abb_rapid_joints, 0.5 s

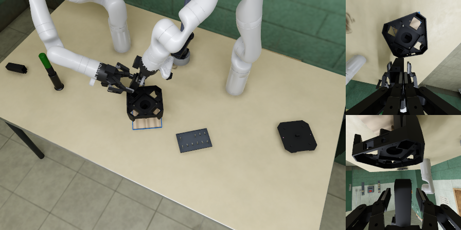R joints -33 52 -53 111 -36 48 119, 395 -56 976, -26 88 -41, -97 -24 10, 55. L joints 34 15 6 98 -28 59 -121, 405 2 1054, 0 -42 -91, 97 23 -11, 1. Camera 1017 433 1987, -47 -22 -85, -43 90 1
T_ROB_R: MoveAbsJ [-33.0,52.4,-52.8,111.1,-36.4,47.8,119.4], vmax, fine, tool0;
T_ROB_R: g_MoveTo 54.6;
T_ROB_L: MoveAbsJ [34.5,14.6,6.3,97.7,-27.8,58.5,-120.7], vmax, fine, tool0;
T_ROB_L: g_MoveTo 1.2;

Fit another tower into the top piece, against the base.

T_ROB_R: MoveAbsJ [-34.9,51.4,-52.4,110.0,-35.2,50.9,118.6], vmax, fine, tool0;
T_ROB_R: g_MoveTo 54.4;
T_ROB_L: g_MoveTo 0.4;
